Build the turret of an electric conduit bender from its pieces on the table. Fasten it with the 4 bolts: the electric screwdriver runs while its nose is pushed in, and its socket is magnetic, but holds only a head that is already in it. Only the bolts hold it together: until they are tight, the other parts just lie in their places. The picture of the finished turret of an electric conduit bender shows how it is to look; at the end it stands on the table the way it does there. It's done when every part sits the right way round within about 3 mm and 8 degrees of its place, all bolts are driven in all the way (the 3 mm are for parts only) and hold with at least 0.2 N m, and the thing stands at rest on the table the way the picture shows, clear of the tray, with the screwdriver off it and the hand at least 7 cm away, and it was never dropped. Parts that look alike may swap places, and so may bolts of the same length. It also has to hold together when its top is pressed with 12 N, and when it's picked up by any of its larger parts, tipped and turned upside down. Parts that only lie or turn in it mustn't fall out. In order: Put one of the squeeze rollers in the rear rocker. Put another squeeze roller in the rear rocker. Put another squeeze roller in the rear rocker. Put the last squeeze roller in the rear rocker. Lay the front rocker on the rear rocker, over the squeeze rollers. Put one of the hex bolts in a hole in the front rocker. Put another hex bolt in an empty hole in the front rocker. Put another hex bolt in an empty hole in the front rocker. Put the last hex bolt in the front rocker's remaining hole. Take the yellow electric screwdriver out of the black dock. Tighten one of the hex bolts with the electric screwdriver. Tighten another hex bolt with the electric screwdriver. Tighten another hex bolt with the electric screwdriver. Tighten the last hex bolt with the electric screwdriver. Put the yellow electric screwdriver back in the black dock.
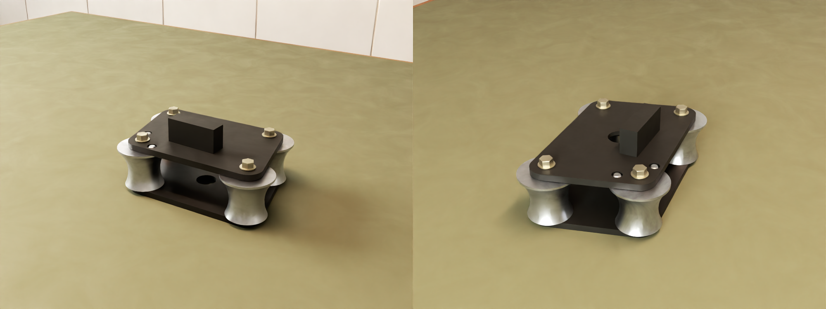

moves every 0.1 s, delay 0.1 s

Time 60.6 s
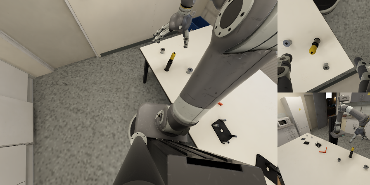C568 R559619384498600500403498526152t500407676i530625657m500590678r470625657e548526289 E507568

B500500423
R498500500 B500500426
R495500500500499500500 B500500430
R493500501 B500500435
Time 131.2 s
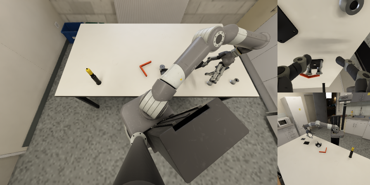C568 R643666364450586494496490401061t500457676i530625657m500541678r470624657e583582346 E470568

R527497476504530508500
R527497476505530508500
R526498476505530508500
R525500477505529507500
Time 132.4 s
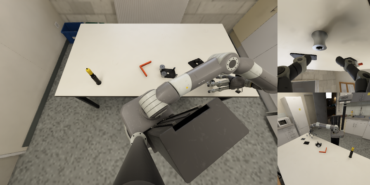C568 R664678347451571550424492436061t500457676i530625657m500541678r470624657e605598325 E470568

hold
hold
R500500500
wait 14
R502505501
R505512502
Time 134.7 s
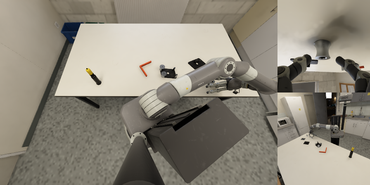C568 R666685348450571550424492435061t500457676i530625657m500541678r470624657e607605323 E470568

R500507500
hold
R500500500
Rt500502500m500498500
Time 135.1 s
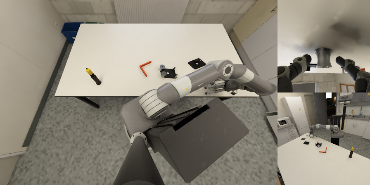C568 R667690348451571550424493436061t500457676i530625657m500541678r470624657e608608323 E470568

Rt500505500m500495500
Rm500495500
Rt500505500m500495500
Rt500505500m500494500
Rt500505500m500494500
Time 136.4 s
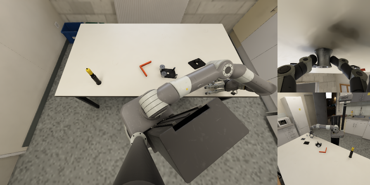C568 R667690348451571550424493436031t500472676i530625657m500526679r470624657e608608323 E470568

Rt500508497i500498502m500484495r500497503
Rt500515495i500494505m500472490r500494505
Rt500519492i500492506m500467486r500493506
Ri500492506r500492506
Rt500520492i500492506r500492506
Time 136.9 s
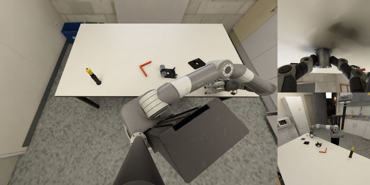C568 R667690348451571550424493436027t500474676i530619662m500523678r470620661e608608323 E470568

Rt500519493i500492505r500492506
Ri500492505r500492505
Ri500492505r500492505
R500496500499500499500i500492505r500492505
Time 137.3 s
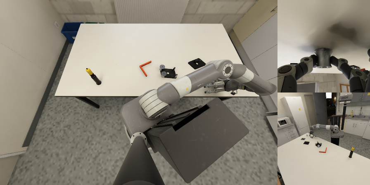C568 R667690348451571550424492436026t500474675i530609668m500523678r470610668e608608323 E470568

R500489500498500499500i500492505r500492505
R499485501495498497500i500491504r500492504
R499488502487496492500i500493503r500493503
R498494504479494487500i500494502r500495502e471491543
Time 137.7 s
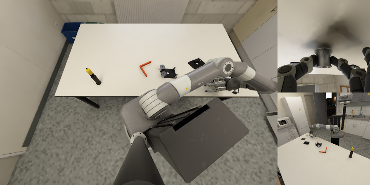C568 R666686348452575546424492435026t500474675i530600674m500523678r470601674e606605326 E470568

R497496506474492483500r500496502
R497497505471492482500
R497497504471493481500
R497498505471493480500
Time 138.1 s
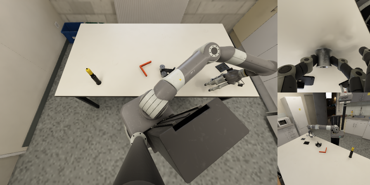C568 R667685348469594511428484432026t500474675i530594676m500523678r470595676e591602346 E470568

R496499505471493479500
R496500505472494478500
R496500504472495477500e443549532
R496500504473496477500
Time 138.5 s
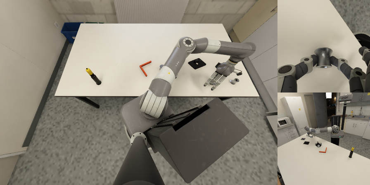C568 R667685348500595469429478433026t500474675i530594676m500523678r470594677e567612366 E470568

R496500504476497478500
R498499503479497480500
R498502502483498484500
R498504501487498488500e482538494
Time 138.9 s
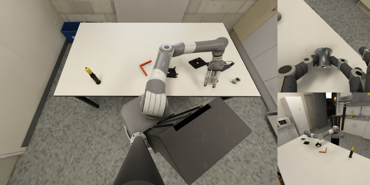C568 R667682348530573439425478438026t500474675i530594676m500523678r470594677e547632373 E470568

R498508500492499492500
R499511500496499495500
R500511499498500498500e497508498
R500507500499500499500
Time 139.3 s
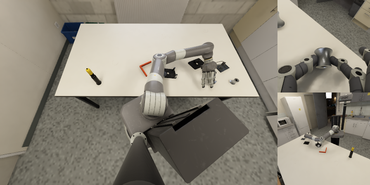C568 R667687348540560430423480439026t500474675i530594676m500523678r470594677e542648371 E470568

R500504500
hold
hold
hold
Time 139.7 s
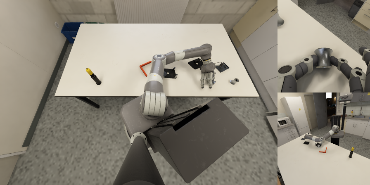C568 R667689348541558430423480439026t500474675i530594676m500523678r470594677e542649371 E470568

hold
hold
hold
hold
hold
hold
hold
hold
hold
hold
hold
Rm500470487
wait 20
Rt500520492
hold
hold
hold
Rt500519493
Rt500513496m500480493
Rt500503499m500495499
Rt500499500m500501500
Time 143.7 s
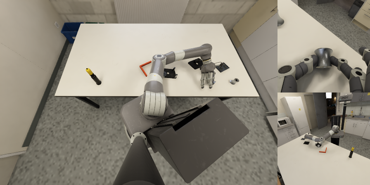C568 R667689348541559430423480439026t500474675i530594676m500523678r470594677e542648371 E470568

Rt500498500m500502500
Rt500497500m500503500
Rt500495500i500504498m500505500r500504498
Rt500489500i500514493m500509499r500516491
Rt500493500i500522488r500523486
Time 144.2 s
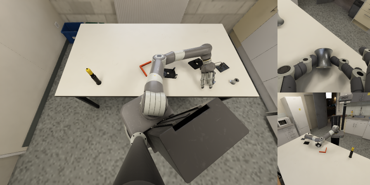C568 R667689348541559430423480439034t500470675i530595676m500528679r470595676e542648371 E470568

Ri500518489m500505500r500520488
Ri500513491r500515489
R500500500501500501500i500510492r500509493
R500499500504501504500
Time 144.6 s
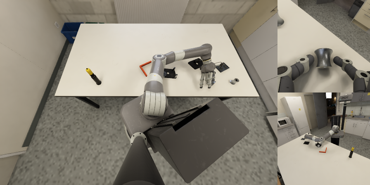C568 R667689348541559430423480439048t500464676i530616664m500535678r470620661e542648371 E470568

R501497499508502508500i500505496m500499500r500505496
R502496498514502512500i500503498
R503495497519503516500
R503494496523505518500
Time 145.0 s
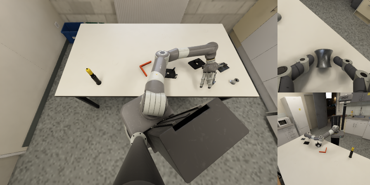C568 R667689348532571437424479438048t500464676i530624657m500535678r470624658e546639372 E470568

R504494496525505519500
R503495496526505519500
R503496496527505520500
R504498495527505521500
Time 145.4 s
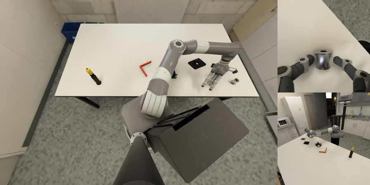C568 R667688348504594466425481436048t500464676i530625657m500534678r470624657e564615368 E470568

R504500495527504521500
R504502496526503521500
R503503496525502520500
R503504496523501520500
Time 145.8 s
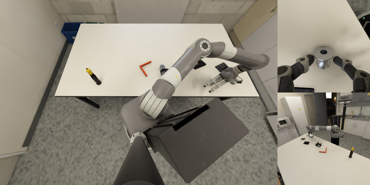C568 R667688348473596505427483434048t500464676i530625657m500534678r470624657e588602349 E470568

R503505496520500519500
R502505497517500515500
R501504498514500512500
R500503498510500509500
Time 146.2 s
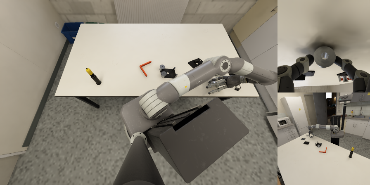C568 R667689348450580533431485429048t500464676i530625657m500534678r470624657e606608326 E470568

R501503498507500506500
hold
hold
hold
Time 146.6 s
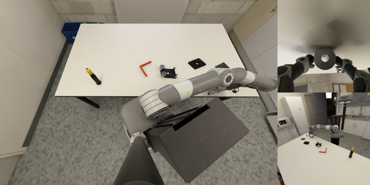C568 R667689348442571540432486428048t500464676i530625657m500534678r470624657e612615315 E470568

hold
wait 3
R499501500
R499502500500499500500
R499502500
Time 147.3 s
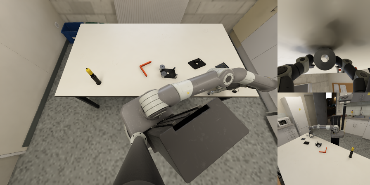C568 R667690348442571541432487428048t500464676i530625657m500534678r470624657e611614316 E470568

R500501500500499500500
hold
Rt500504500m500495500
hold
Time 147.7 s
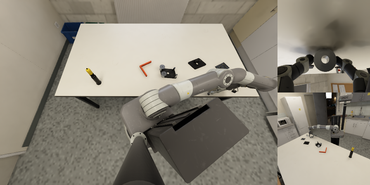C568 R667690348442571540434487426048t500464676i530625657m500534678r470624657e612615315 E470568

Rt500504500m500495500
Rt500504500m500495500
Rt500504500m500495500
Rt500504500m500495500
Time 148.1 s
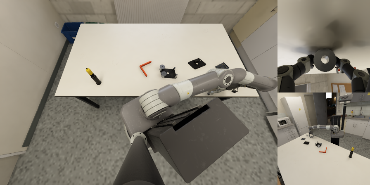C568 R667690348442571540433487427038t500468675i530625657m500529678r470624657e612615315 E470568

Rt500504501m500495500
Rt500504501m500495500
Rt500502500m500496499
R499500500t500509497i500497502m500484494r500497503
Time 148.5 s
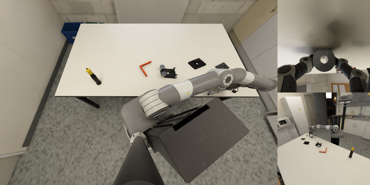C568 R667690348442571540433487427030t500471676i530625657m500524679r470624657e612615315 E470568

Rt500516494i500493506m500474489r500493506
Rt500519492i500493506m500470487r500493506
Rt500521492i500492506m500470487r500492506
Ri500492506r500492506
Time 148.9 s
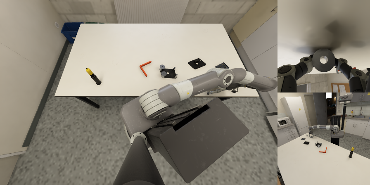C568 R666690348442571540433487427026t500473675i530618663m500522678r470618663e612615315 E470568

Rt500520493i500492506r500492506
Ri500492505r500492505
Ri500492505r500492505
hold
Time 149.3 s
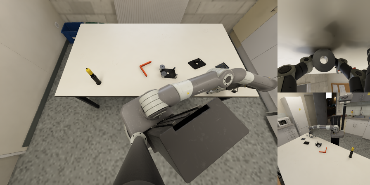C568 R666690348442571540433487427026t500473675i530608670m500522678r470608670e612615315 E470568

Ri500494504r500493504
Ri500494503
Ri500496502
Rr500497501
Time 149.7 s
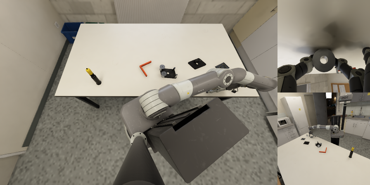C568 R666690348442571540433487427026t500473675i530600674m500522678r470601674e612615315 E470568

Ri500498501r500497501
Ri500497501r500497501
Rr500496501
Ri500498501r500497501
Ri500497501
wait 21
Rm500471488
hold
hold
hold
Rt500520492
hold
hold
hold
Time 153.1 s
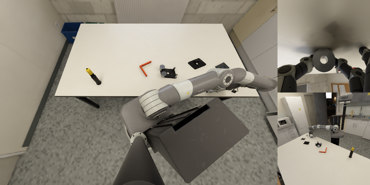C568 R666690348442571540433486427026t500473675i530595676m500522678r470595676e612615315 E470568

hold
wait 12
R500498500
R500491500
R500480500500499500500
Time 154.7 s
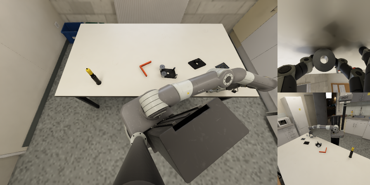C568 R666690348442571540433486427026t500473675i530594676m500523678r470595676e612615315 E470568

R497467501498494498500
R493459502496487495500
R487468505494480492500
R484484506493475490500
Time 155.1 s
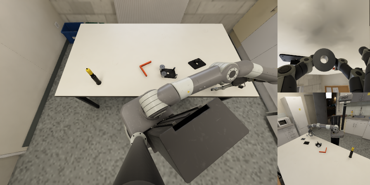C568 R665676348441576529443487419026t500473675i530594676m500523678r470595676e610606318 E470568

R482493507493472488500
R481495506494471487500e465474545
R481495506495471486500
R481495506497472486500
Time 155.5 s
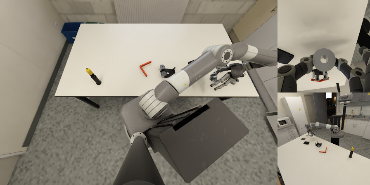C568 R657674350451587499478487403026t500473675i530594676m500523678r470595676e598594334 E470568

R481495505499471486500
R481496503500471485500
R481496504501472485500
R480495504502472486500
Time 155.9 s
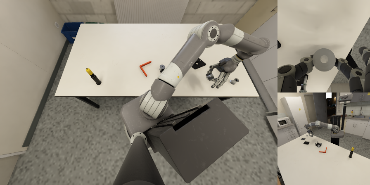C568 R650673351475595483518487402026t500473675i530594676m500523678r470595676e577580350 E470568

R480495503504471486500
R480495503506471487500
R479495502508472488500
R479496502509472489500
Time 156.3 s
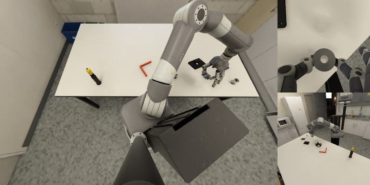C568 R643671353502599486555488418026t500473675i530594676m500523678r470595676e554564354 E470568

R478496502510472490500
R477495502511472491500
R476495502512472493500
R475496502513472495500
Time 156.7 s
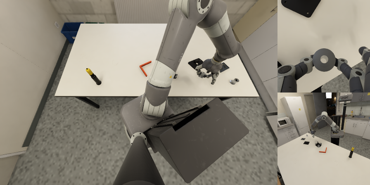C568 R634670355518598508584489447026t500474675i530594676m500523678r470595676e542545341 E470568

R475496502513473497500
R475495502513474498500
R471495504513475499500
R467494505514474501500
